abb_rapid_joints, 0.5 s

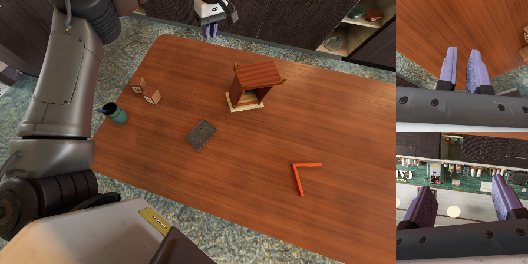R joints 64 76 -59 74 100 -34 143, 626 -621 265, 87 11 -48, -27 93 -27, 76. L joints 110 33 -111 62 109 -89 86, 660 300 301, 0 0 -100, -87 50 0, 17. Torso joints 269. Base. Head 35 69. Camera 206 32 633, 30 21 -93, 57 -82 0
T_ROB_R: MoveAbsJ [63.9,75.6,-58.7,74.2,99.6,-34.3,142.7], vmax, fine, tool0;
T_ROB_R: g_MoveTo 76.4;
T_ROB_L: MoveAbsJ [109.9,33.1,-111.4,62.1,109.4,-88.9,85.7], vmax, fine, tool0;
T_ROB_L: g_MoveTo 16.6;
Set_torso [269.3];
Set_base [0.0,0.0,0.0];
Set_head [35.0,68.7];

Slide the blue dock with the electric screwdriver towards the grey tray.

T_ROB_R: MoveAbsJ [54.8,82.9,-57.1,70.3,107.9,-21.1,147.1], vmax, fine, tool0;
T_ROB_L: MoveAbsJ [109.9,33.1,-111.3,62.1,109.4,-89.0,85.7], vmax, fine, tool0;
Set_head [34.9,68.6];
